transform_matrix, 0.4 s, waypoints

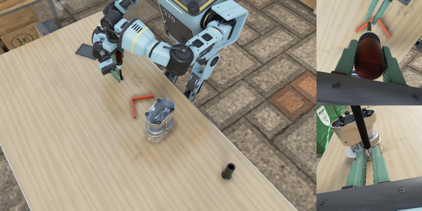R 484 40 206, 0 98 -19, 100 0 0, 12. L 485 55 373, 0 0 -100, -97 -25 0, 37. Base. Camera 878 887 1327, -33 -44 -83, -80 60 0
right matrix: 0.002 1.000 0.001 0.484 0.188 -0.002 0.982 0.040 0.982 -0.002 -0.188 0.206; gripper: 0.012
left matrix: 0.254 -0.967 -0.002 0.485 -0.967 -0.254 -0.005 0.055 0.004 0.003 -1.000 0.373; gripper: 0.037
base: 0.000 0.000 0.000

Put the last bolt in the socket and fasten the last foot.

right matrix: 0.002 1.000 0.002 0.484 0.186 -0.002 0.983 0.012 0.983 -0.002 -0.186 0.213
left matrix: 0.254 -0.967 -0.001 0.484 -0.967 -0.254 -0.005 0.055 0.005 0.002 -1.000 0.375; gripper: 0.027
